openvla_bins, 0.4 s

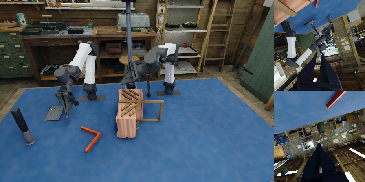R -356 120 847, 18 80 -58, 98 -14 11, 1. L -69 -42 847, -95 21 23, -23 2 -97, 15. Camera 744, 2 -83 -55

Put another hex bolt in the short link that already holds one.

194 101 108 86 57 97 0 118 126 127 118 129 135 51
